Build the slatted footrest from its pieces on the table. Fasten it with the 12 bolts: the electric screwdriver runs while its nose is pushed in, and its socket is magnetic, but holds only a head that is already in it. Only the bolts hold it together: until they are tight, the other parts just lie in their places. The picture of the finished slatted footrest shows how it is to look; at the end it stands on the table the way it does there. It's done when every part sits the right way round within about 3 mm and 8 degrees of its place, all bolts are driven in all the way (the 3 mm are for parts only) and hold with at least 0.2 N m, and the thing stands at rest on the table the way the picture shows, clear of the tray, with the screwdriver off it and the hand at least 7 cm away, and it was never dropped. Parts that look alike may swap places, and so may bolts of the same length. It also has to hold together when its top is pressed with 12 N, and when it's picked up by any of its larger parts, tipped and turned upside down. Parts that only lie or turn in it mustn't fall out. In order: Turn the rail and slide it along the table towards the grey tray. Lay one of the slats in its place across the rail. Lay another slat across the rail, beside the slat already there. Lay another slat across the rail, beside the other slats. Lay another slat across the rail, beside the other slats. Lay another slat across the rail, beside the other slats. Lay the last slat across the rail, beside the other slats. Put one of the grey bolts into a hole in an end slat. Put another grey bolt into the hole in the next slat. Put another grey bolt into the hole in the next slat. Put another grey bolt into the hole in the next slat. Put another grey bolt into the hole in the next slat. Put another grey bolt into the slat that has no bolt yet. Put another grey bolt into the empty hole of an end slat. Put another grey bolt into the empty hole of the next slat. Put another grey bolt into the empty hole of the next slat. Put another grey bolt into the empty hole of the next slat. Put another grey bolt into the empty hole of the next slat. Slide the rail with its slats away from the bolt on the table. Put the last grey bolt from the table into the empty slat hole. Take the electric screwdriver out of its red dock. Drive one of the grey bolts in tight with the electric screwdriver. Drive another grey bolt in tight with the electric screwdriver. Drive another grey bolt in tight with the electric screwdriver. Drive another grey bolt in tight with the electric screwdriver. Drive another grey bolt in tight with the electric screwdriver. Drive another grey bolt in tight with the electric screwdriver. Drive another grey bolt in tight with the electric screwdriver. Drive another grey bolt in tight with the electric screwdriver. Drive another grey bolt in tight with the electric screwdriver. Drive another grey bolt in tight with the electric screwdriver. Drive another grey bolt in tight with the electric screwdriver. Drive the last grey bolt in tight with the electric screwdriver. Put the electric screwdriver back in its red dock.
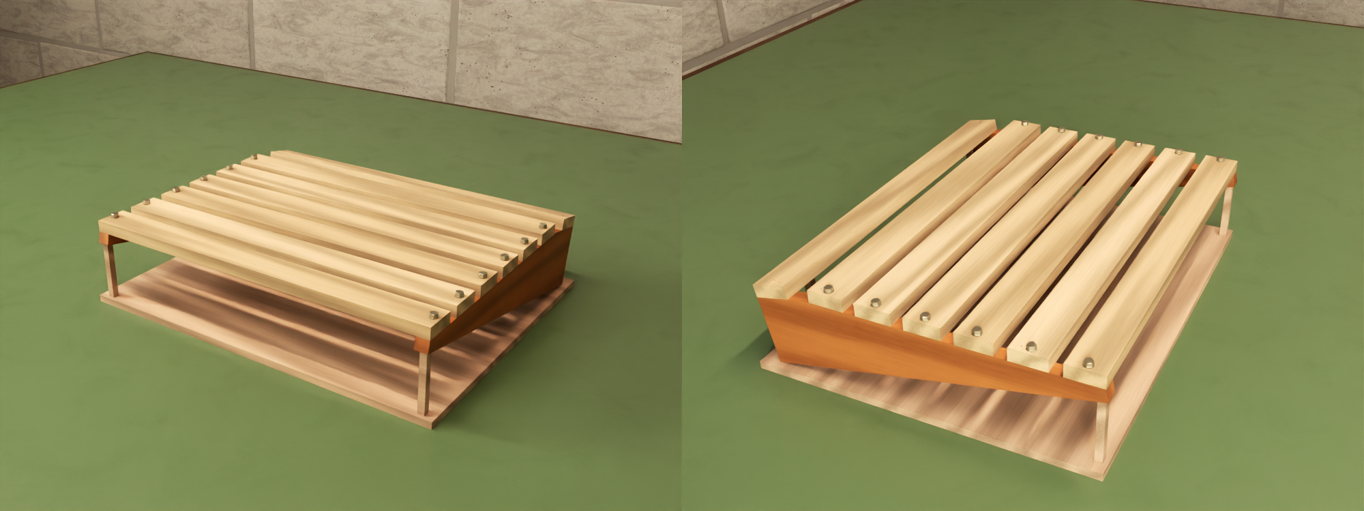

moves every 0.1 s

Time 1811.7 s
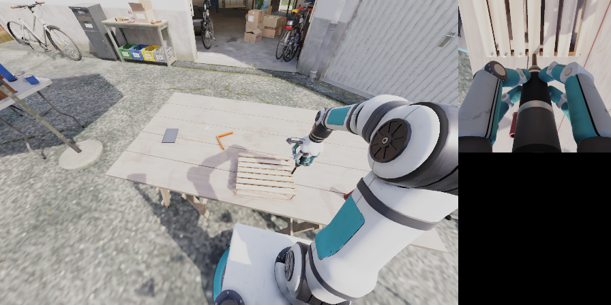C551 R588653356497600500587502549029t500478645i522493645m514518645r487517644l479493645e561537275 E513551

Rt502525484
Rt502525484
R500503499t502525484
Rt502525484
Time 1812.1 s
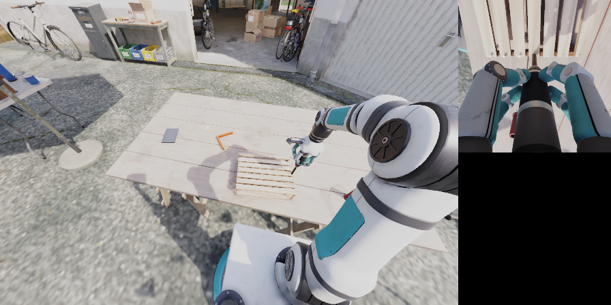C551 R588653356497600500587502549029t500478645i522493645m513518645r487517644l479493645e561537275 E513551

Rt502525484
Rt502525484
Rt502525484
Rt502525484
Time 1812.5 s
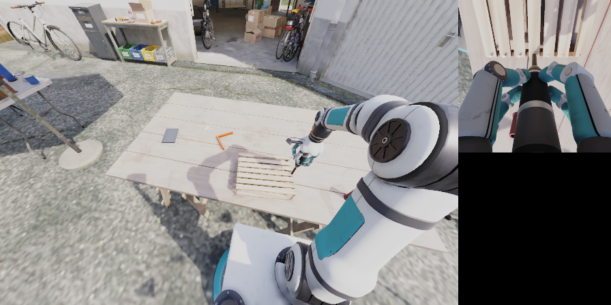C551 R588653356498600500587502549029t500478645i522493645m513518645r487517644l479493645e561537275 E513551

Rt502525484
Rt502525484
Rt502525484
Rt502526484i464518470r522470470l533509475
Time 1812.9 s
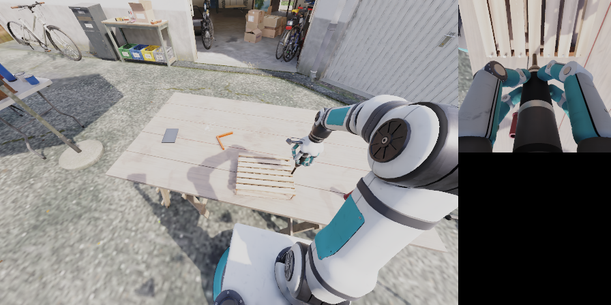C551 R588653356498600500587502549029t500478645i522490645m516517645r491519644l480496644e561537275 E513551

Rt502526484i465521470m473470468l533506476
Rt502526484
Rt502526484
Rt502525484i464519469m474468466
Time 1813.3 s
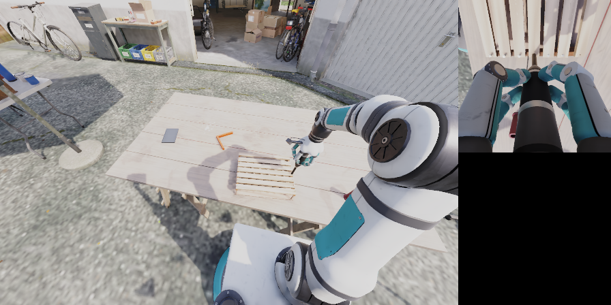C551 R588653356498600500587502549029t500478645i522492645m514518645r489518644l480494645e561537275 E513551

Rt502525484r522470470
R500501499t502526484
R500497498t502526484
R500494498t502526484i464519468
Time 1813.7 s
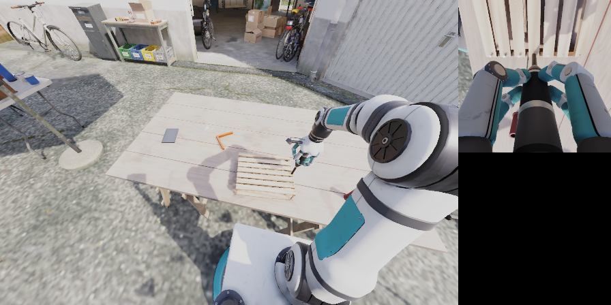C552 R588652356498600501587502549029t500478645i522492645m514518645r488518644l480494645e560536274 E513551

R501495498t502526484l533508476
R501495500499500500500t502526484i463519467r522470470
R502495503496500501500t502526484m475467465
R500495504496500500500t502526483i462519466m475467464
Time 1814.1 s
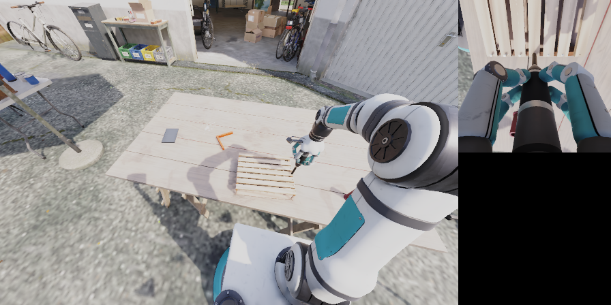C552 R588652357497600498587504549029t500478645i522493645m513519645r487517644l480493645e561537275 E513551

R496496499501500496500t502526483
R495495492505500495500t502526483m475466464
R501494489507500500500t502526483
R507497492505500505500t502526484i462517466m476466465l533510475
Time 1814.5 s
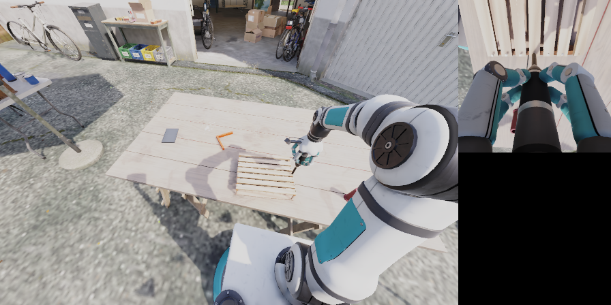C552 R587651355500600503587498549029t500478645i522494645m512519645r486517644l480493645e559535271 E513551

R509499500499500506500t502526484
R505499506495500503500t502526483l532511475
R499498504497500499500t502526483m476465464
R496497498500500497500t502526483
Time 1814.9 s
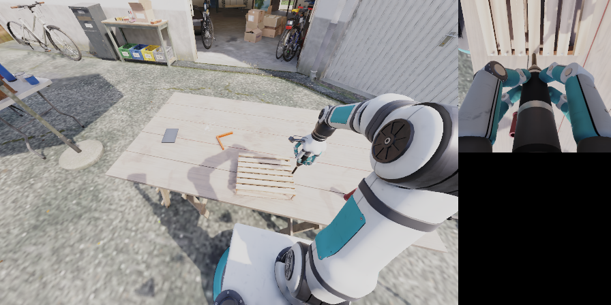C552 R589651356496600500587504549029t500478645i522494645m512519645r486517644l479493645e560536273 E513551

R497496493t502526484m477466465
R499497492t502526483
R500499491t502526484r525471470
R500499491t502526484m477465465
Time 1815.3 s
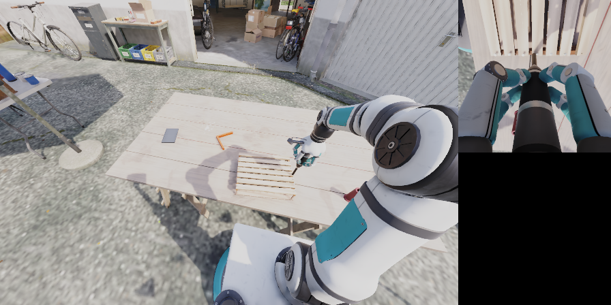C552 R588651353498600501587502549029t500478645i522494645m512519645r486517644l479493645e559535271 E513551

Rt502526484
Rt502526483i462516466m477466465l532512475
Rt502526484m477466466
Rt502526484
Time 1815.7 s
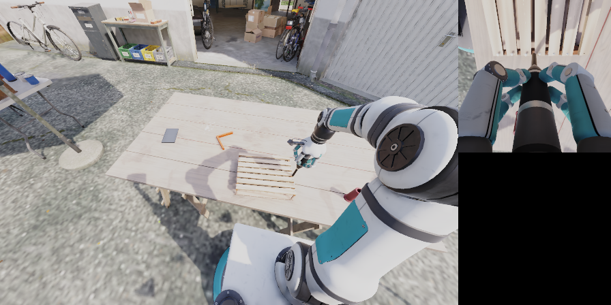C552 R588651352498600501587502549029t500478645i522493645m513519645r487517644l479493645e559535270 E513551

Rt502526483
Rt502526483
Rt502526483
Rt502526484
Rt502526484
Rt502526484
Rt502526483
Rt502526483
Rt502526484r525471470
Rt502526484
Rt502526484
Rt502526484m478466466
Rt502526484
Rt502526484
Rt502526483
Rt502526483l532512475
Rt502526483
Rt502526483
Rt502526484i462516467
Rt502526484
Rt502526483
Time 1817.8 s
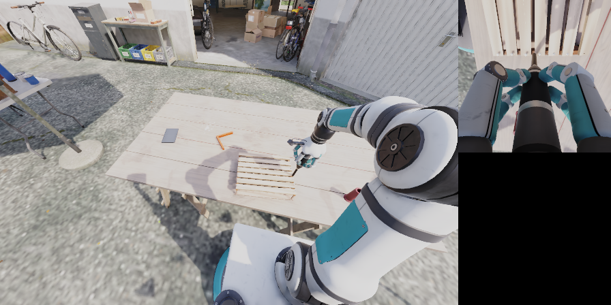C552 R588651352498600501587502549029t500478645i522493645m513519645r487517644l479493645e559535270 E513551

Rt502526483
Rt502526483
Rt502526483
Rt502526483
Rt502526483
Rt502526483
Rt502526483
Rt502526484
Rt502526484
Rt502526483
R500498498t502526483
R500496497t502526483
R500494496t502526484
R500493492t502526484
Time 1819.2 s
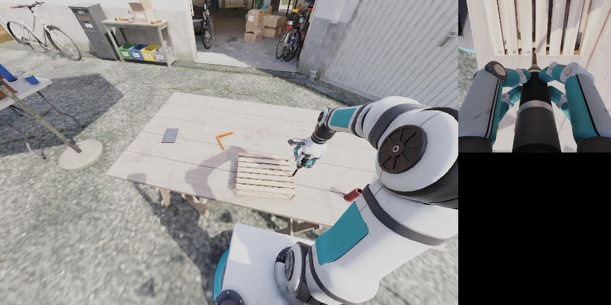C552 R588650351498600501587502549029t500478645i522493645m513519645r487517644l479494645e559535269 E513551

R500493489t502526484
R499495488t502526484r525471470
R499498490t502526484
R500500493t502526484
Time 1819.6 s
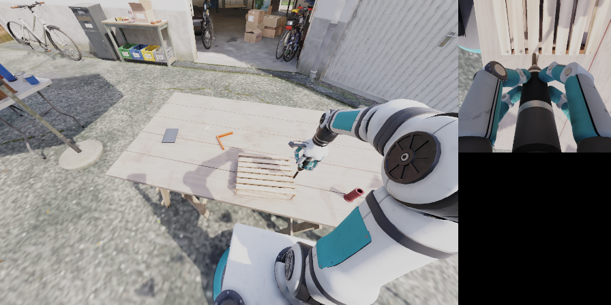C552 R587649347498600501587502549029t500478645i522493645m513519645r487518644l479494645e558534265 E513551

R500500497t502526483i462516467m478466467
Rt502526483
R500499499t502526483
Rt502526483
Rt502526483
Rt502526484
Rt502526484
Rt502526483
Rt502526483
Rt502526484
Rt502526484i462516468
Rt502526484
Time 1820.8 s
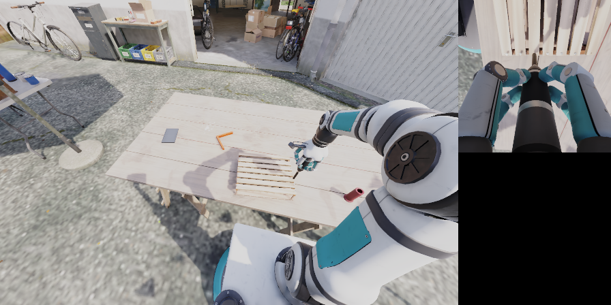C552 R587649347498600501587502549029t500478645i522493645m514518645r487518644l479494645e558534265 E513551

Rt502526483l532511475
Rt502526483
Rt502526483
Rt502526484
Rt502526484
R501499498501500500500t502526484
Rt502526483
R500499499t502526484
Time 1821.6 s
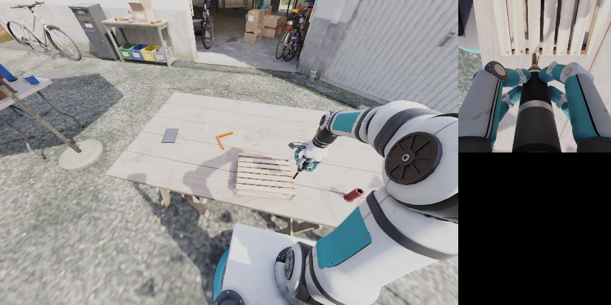C552 R587650347498600501587501549029t500478645i522493645m514518645r487518644l479494645e558533265 E513551

R500499501t502526484r524471470
Rt502526484
R499498499t502526483
R498497497t502526483i462517467
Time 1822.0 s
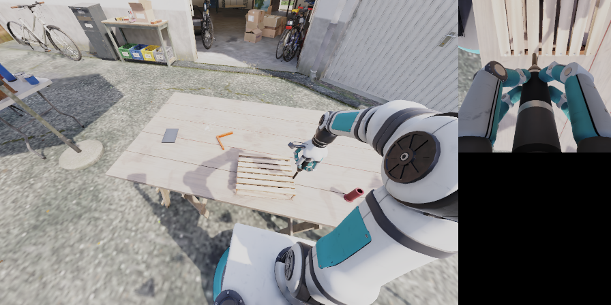C552 R587650347498600501587501549029t500478645i522493645m514518645r487518644l479494645e558534265 E513551

R499497496t502526483
R501498496t502526484
R503498496t502526484i463517468
R503498497t502526484
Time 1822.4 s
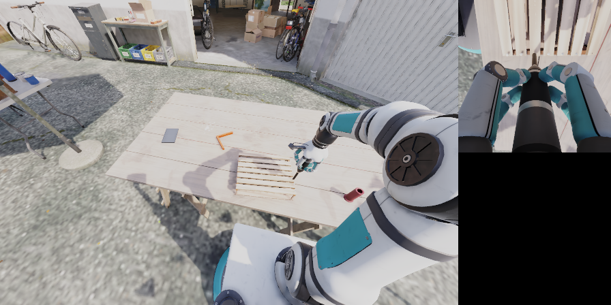C552 R587650346498600501587501549029t500478645i522493645m514518645r487518644l479494645e558533264 E513551

R503498499t502526484
R503498501t502526483i462517467
R502498502t502526483
R500498502t502526484
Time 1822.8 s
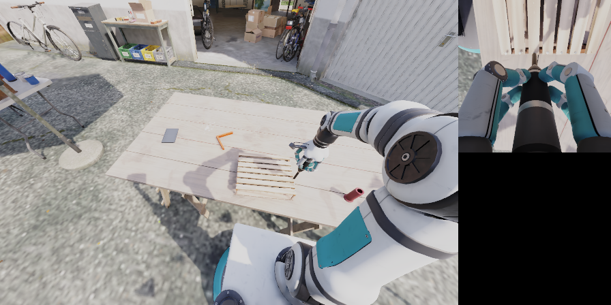C552 R588650347498600501587501549029t500478645i522493645m514518645r487518644l479494645e558534265 E513551

R499499501t502526484i463517468
R498499499t502526483l532510475
R497498497t502526483
R497498496t502526483i462517467
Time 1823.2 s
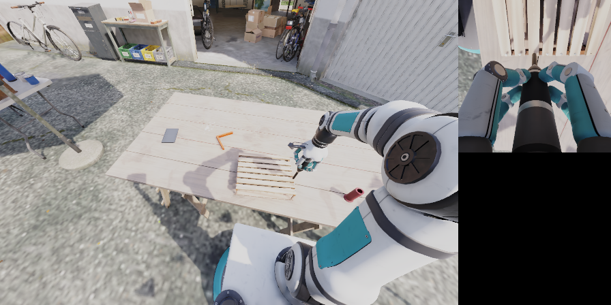C552 R587650347498600501587501549029t500478645i522493645m514518645r487518644l479493645e558534265 E513551

R498499496t502526484m477466467
R501499496t502526483
R502499496500500500500t502526483m478467468
R504499497t502526483i463517468
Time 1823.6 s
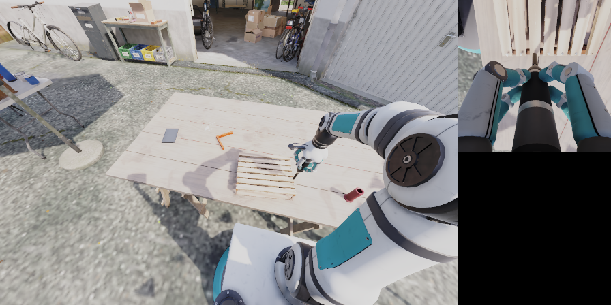C552 R587650346498600502587501549029t500478645i522493645m514518645r487518644l480494645e557533264 E513551

R504499498t502526483i463516469
R502499500t502526483i464516470m477466467
R499499501t502526483
Rt502526483i463517468l532510476
